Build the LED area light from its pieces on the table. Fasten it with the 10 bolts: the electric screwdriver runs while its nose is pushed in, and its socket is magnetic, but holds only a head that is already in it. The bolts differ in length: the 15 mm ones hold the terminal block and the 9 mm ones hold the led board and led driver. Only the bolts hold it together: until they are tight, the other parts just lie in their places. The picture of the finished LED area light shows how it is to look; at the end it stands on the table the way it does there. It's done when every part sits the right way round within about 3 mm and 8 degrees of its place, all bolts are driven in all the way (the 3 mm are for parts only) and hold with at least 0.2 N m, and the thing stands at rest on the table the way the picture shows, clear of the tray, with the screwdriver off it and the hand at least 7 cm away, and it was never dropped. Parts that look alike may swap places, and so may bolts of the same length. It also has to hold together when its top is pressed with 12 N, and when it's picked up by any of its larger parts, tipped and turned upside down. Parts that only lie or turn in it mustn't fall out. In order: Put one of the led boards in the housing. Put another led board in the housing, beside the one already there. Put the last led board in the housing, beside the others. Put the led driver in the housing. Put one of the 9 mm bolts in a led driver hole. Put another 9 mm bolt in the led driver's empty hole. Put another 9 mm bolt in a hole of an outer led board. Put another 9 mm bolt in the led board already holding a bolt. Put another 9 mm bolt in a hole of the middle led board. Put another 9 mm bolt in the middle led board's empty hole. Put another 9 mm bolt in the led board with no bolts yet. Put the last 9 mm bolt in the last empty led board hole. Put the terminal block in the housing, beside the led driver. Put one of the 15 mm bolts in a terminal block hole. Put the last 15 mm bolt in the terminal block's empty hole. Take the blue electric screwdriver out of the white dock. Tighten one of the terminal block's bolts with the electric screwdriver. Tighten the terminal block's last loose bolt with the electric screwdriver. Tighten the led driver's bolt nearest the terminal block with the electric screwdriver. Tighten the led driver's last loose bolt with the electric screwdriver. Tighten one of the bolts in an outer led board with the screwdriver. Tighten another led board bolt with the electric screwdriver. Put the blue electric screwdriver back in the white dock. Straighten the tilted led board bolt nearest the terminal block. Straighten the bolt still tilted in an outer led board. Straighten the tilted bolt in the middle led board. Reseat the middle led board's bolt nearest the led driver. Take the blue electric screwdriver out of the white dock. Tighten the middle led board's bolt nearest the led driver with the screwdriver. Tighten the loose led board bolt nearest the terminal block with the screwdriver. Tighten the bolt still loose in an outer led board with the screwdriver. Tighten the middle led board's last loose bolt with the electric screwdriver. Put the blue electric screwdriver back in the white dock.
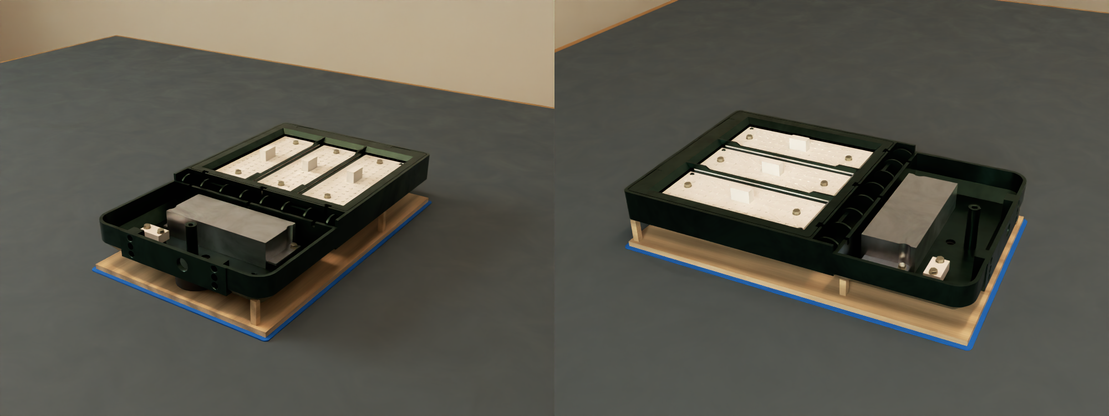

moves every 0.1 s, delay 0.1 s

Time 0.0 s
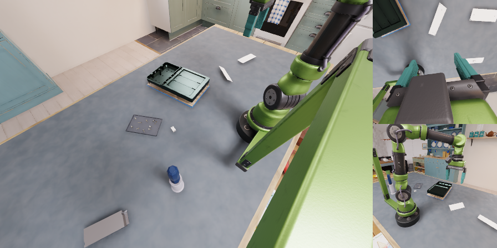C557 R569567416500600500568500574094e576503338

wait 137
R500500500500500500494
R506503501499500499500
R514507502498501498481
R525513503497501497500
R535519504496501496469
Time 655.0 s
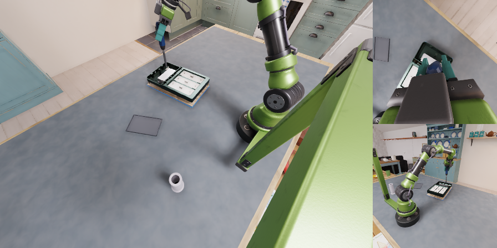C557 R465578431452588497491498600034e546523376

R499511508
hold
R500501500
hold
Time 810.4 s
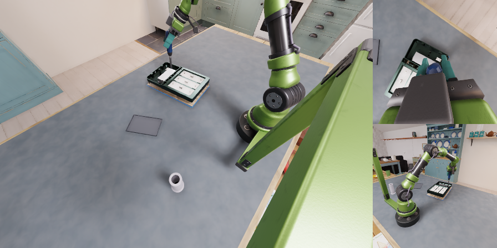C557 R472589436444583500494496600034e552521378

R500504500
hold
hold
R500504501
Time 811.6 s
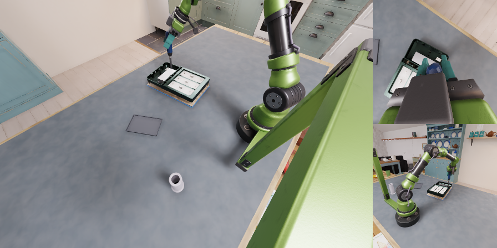C557 R472589436444583499494496600034e552522378

R500503501
hold
hold
hold
R499504501
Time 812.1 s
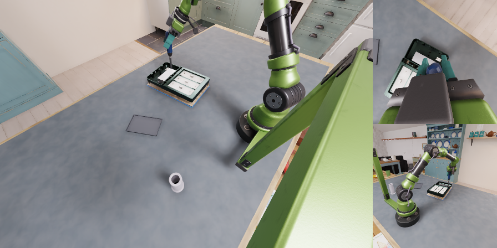C557 R472589436444583500494497600034e552522378

hold
hold
R500503500
hold
hold
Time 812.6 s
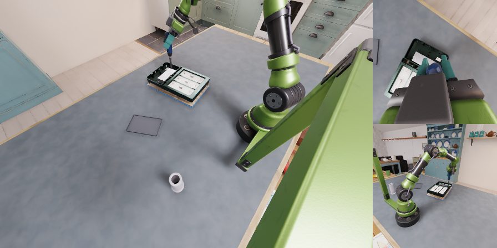C557 R472589436444583500494496600034e552522378

hold
hold
hold
hold
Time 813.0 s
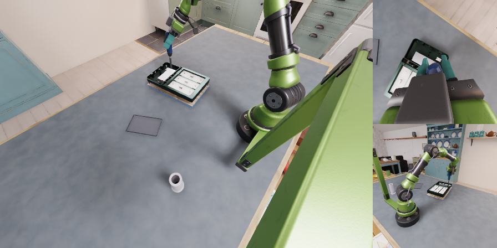C557 R472589436444583500494496600034e552522378

hold
hold
hold
hold
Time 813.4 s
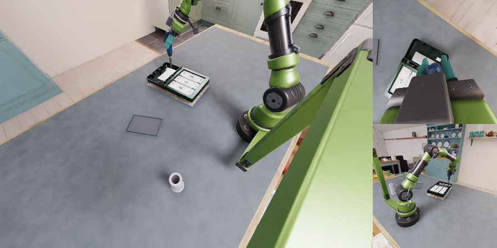C557 R472589436444583500494496600034e552522378

hold
hold
hold
hold
hold
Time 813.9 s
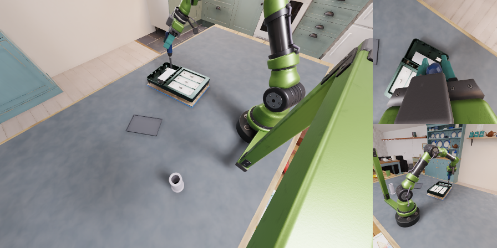C557 R472589436444583500494496600034e552522378

hold
hold
hold
hold
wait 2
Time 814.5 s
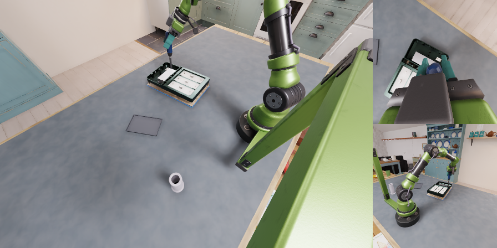C557 R472589436444583500494496600034e552522378

hold
hold
hold
hold
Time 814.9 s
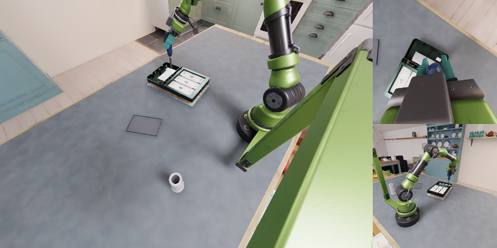C557 R472589436444583500494496600034e552522378

hold
hold
hold
hold
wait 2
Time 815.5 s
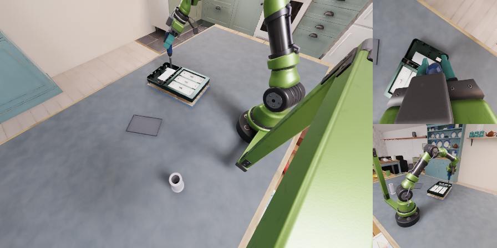C557 R472589436444583500494496600034e552522378

hold
hold
hold
hold
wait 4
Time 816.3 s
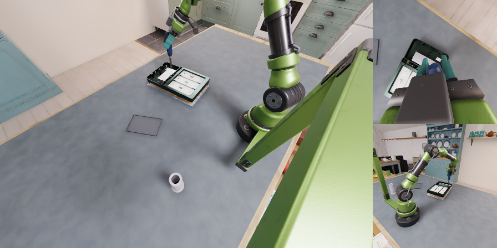C557 R472589436444583500494496600034e552522378

hold
hold
hold
hold
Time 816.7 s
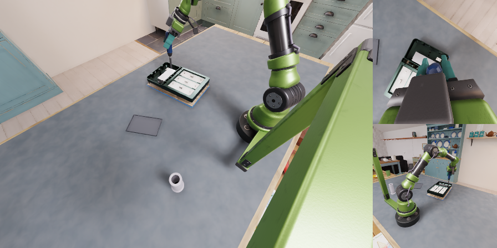C557 R472589436444583500494496600034e552522378

hold
hold
hold
hold
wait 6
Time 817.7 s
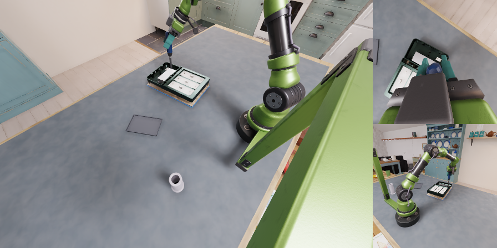C557 R472589436444583500494496600034e552522378

hold
hold
R500502501
R500498501
R501493501
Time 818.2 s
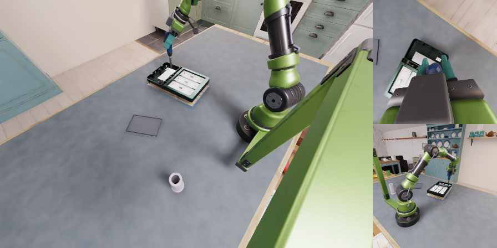C557 R472589436444583500494496600034e552522378

R502488502
R502481503
R502476502
R499476496
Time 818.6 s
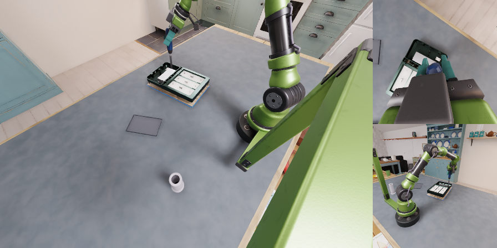C557 R473585437444583500494496600034e553521377

R492482482
R486489469
R484495460500499500500
R483497457500498500500
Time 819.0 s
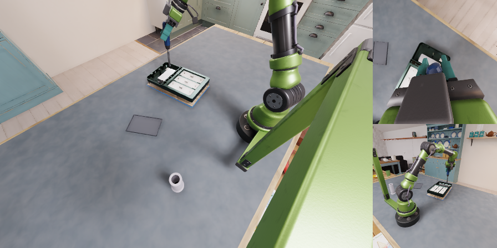C557 R470578430444583500494496600034e553517372

R483500455
R485503458500499500500
R489508468500499500500
R492512481
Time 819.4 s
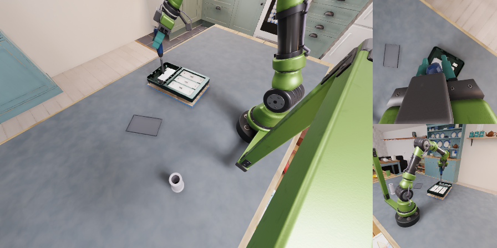C557 R462578411444583499493496600034e553513363

R496515492
R499514497
R501508500
hold
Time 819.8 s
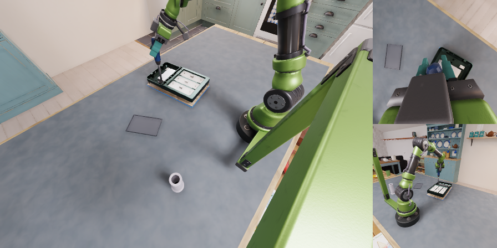C557 R460584406444583499492496600034e552513363

hold
R500499500
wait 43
R501501501
R501502501500500499500
R502503501
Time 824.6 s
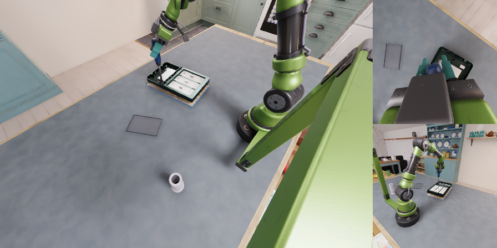C557 R461585406444583499492496600034e552513363

R501502501
R501502501
hold
hold
